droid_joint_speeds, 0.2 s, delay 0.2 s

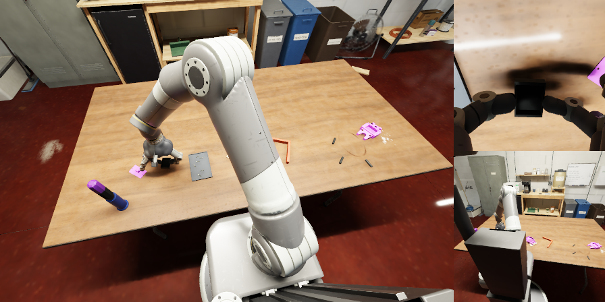R joints -19 38 23 104 -32 46 -40, 496 334 44, 1 3 -100, 17 99 4, 33, tips 0 -29 158, 30 102 173, 0 27 160, -30 101 173. Torso joints 680. Base. Camera 10 143 777, 56 -11 -82, -19 -98 0

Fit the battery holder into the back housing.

[0.05, -0.14, 0.05, -0.03, 0.03, 0.20, -0.13, 0.88, 0.000, 0.000, 0.000, 0.000, -0.005, 0.000, 0.000, 0.000, 0.000, 0.000, 0.000, 0.000, 0.000, 0.000, 0.000, 0.00]
